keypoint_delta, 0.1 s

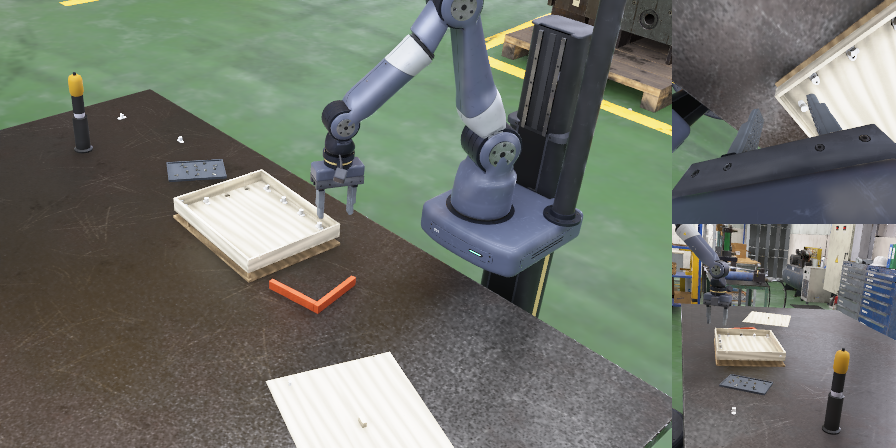R 51 974 1592, 0 100 0, -94 0 -33, 60. Base. Camera 1062, 3 54 84, 100 -5 0

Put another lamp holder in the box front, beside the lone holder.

R501500499499500501499499500 B500495500
